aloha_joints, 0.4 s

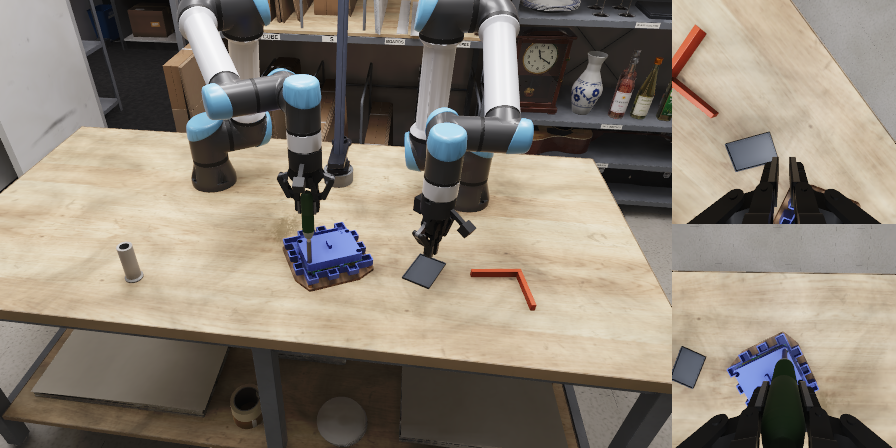R joints 31 14 91 106 91 30, 496 -6 242, 4 1 -100, 2 -100 -1, 30. L joints -1 2 114 116 90 49, 530 290 173, -1 0 -100, 76 -65 -1, 11. Camera 1449 198 917, -79 -11 -60, -14 99 0
[-0.010, 0.041, 1.990, 2.029, 1.573, 0.856, 0.13, 0.541, 0.237, 1.584, 1.852, 1.588, 0.523, 0.36]

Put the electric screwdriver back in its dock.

[-0.010, 0.040, 1.990, 2.028, 1.573, 0.857, 0.13, 0.529, 0.213, 1.532, 1.776, 1.584, 0.512, 0.12]
